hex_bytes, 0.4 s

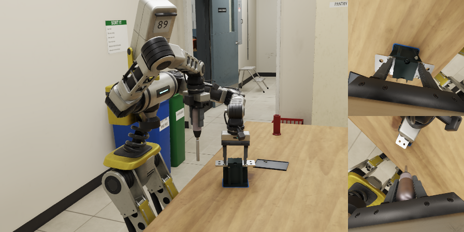R 68 383 1368, 0 100 0, 58 0 -81, 35. L 218 562 1402, -2 100 1, -99 -3 14, 69. Base. Camera 667, -1 25 97, 100 6 0

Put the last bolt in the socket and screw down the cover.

800800800800800800CD96C87416FA7E27CE770601800800800
